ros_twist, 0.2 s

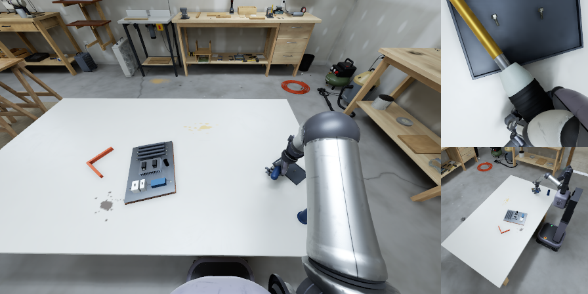R 514 -225 796, 28 73 -62, -47 -46 -75, 0, tips 14 55 98, 18 60 105, 4 32 101, -10 44 100. Base. Head 0 50. Camera 128 -1 1406, 65 0 -76, 0 -100 0

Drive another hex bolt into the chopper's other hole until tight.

twist: {linear: {x: -0.004, y: 0.007, z: 0.000}, angular: {x: 0.00, y: 0.00, z: 0.00}}
gripper: {position: 0.000}
thumb: {thumb_x: 0.000, thumb_y: 0.000, thumb_z: 0.000}
index: {index_x: 0.000, index_y: 0.000, index_z: 0.000}
middle: {middle_x: 0.000, middle_y: 0.000, middle_z: 0.000}
ring: {ring_x: 0.000, ring_y: 0.000, ring_z: 0.000}
cmd_vel: {linear: {x: 0.000, y: 0.000}, angular: {z: 0.00}}
head: {pan: 0.00, tilt: 0.00}
